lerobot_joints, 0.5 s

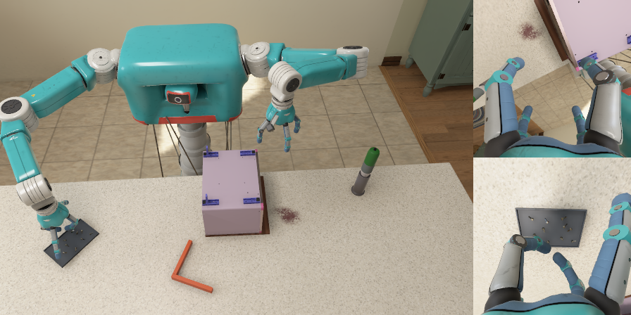R joints 72 63 -69 78 89 -84 -68, 545 -372 80, 0 0 -100, -13 99 0, 9, tips 0 -12 111, 95 0 109, 0 11 111, -95 0 109. L joints 86 84 -54 122 -66 102 -11, 359 306 277, 0 0 -100, 30 -95 0, 109, tips 0 62 124, 61 0 124, 0 -60 124, -61 0 124. Torso joints 366. Base. Camera 1139 148 1088, -65 2 -76, 5 100 -1
{"right_j1.pos": 72.4, "right_j2.pos": 62.5, "right_j3.pos": -68.6, "right_j4.pos": 78.1, "right_j5.pos": 89.3, "right_j6.pos": -84.4, "right_j7.pos": -67.5, "right_grip.pos": 7, "right_thumb_x.pos": 0.0, "right_thumb_y.pos": -11.6, "right_thumb_z.pos": 111.2, "right_index_x.pos": 95.4, "right_index_y.pos": 0.0, "right_index_z.pos": 108.9, "right_middle_x.pos": 0.0, "right_middle_y.pos": 11.0, "right_middle_z.pos": 110.9, "right_ring_x.pos": -95.5, "right_ring_y.pos": 0.0, "right_ring_z.pos": 108.8, "left_j1.pos": 86.4, "left_j2.pos": 84.2, "left_j3.pos": -53.7, "left_j4.pos": 122.2, "left_j5.pos": -66.2, "left_j6.pos": 101.6, "left_j7.pos": -11.0, "left_grip.pos": 86, "left_thumb_x.pos": 0.0, "left_thumb_y.pos": 61.7, "left_thumb_z.pos": 124.0, "left_index_x.pos": 60.9, "left_index_y.pos": 0.0, "left_index_z.pos": 124.4, "left_middle_x.pos": 0.0, "left_middle_y.pos": -60.4, "left_middle_z.pos": 124.1, "left_ring_x.pos": -60.6, "left_ring_y.pos": 0.0, "left_ring_z.pos": 124.1, "t1.pos": 365.9, "forward.pos": 0.0, "left.pos": 0.0, "turn_left.pos": 0.0}

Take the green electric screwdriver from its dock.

{"right_j1.pos": 71.3, "right_j2.pos": 62.8, "right_j3.pos": -68.4, "right_j4.pos": 76.9, "right_j5.pos": 89.3, "right_j6.pos": -83.8, "right_j7.pos": -62.4, "right_grip.pos": 7, "right_thumb_x.pos": 0.0, "right_thumb_y.pos": -11.5, "right_thumb_z.pos": 111.3, "right_index_x.pos": 96.2, "right_index_y.pos": 0.0, "right_index_z.pos": 108.1, "right_middle_x.pos": 0.0, "right_middle_y.pos": 11.4, "right_middle_z.pos": 111.1, "right_ring_x.pos": -96.1, "right_ring_y.pos": 0.0, "right_ring_z.pos": 108.1, "left_j1.pos": 74.5, "left_j2.pos": 99.4, "left_j3.pos": -50.7, "left_j4.pos": 113.6, "left_j5.pos": -69.0, "left_j6.pos": 100.1, "left_j7.pos": -58.9, "left_grip.pos": 87, "left_thumb_x.pos": 0.0, "left_thumb_y.pos": 62.0, "left_thumb_z.pos": 123.0, "left_index_x.pos": 61.7, "left_index_y.pos": 0.0, "left_index_z.pos": 123.4, "left_middle_x.pos": 0.0, "left_middle_y.pos": -61.3, "left_middle_z.pos": 123.0, "left_ring_x.pos": -62.0, "left_ring_y.pos": 0.0, "left_ring_z.pos": 123.1, "t1.pos": 365.9, "forward.pos": -0.1, "left.pos": 0.0, "turn_left.pos": 0.0}
